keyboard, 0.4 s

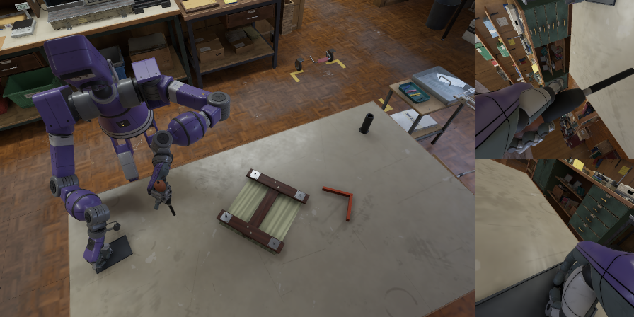R -595 1121 361, 8 100 -5, -43 -1 -90, 1, tips 17 36 106, 18 59 108, 7 44 74, -10 40 66. L -254 805 439, 66 33 -68, 73 -8 68, 0, tips 65 -96 79, 21 -30 71, 5 -25 64, -11 -25 57. Base. Camera 1119, -4 79 61, 100 5 0

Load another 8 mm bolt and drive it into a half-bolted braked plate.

R> a3 f1 w2
